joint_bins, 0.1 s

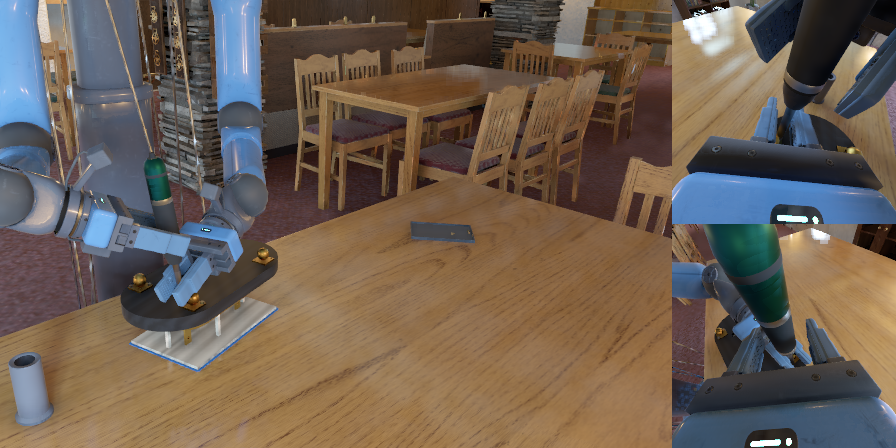R joints 14 10 92 68 -100 97, 516 -117 217, 14 91 -40, 99 -14 3, 60. L joints -26 5 83 55 -38 114, 529 -128 136, 48 -80 -37, -87 -50 -5, 22. Torso joints 724. Base. Camera 1291 -403 573, -74 55 -38, 58 81 3

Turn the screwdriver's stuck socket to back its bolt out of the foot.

128 128 128 128 128 128 161 128 129 127 130 126 126 59 128 128 128 128
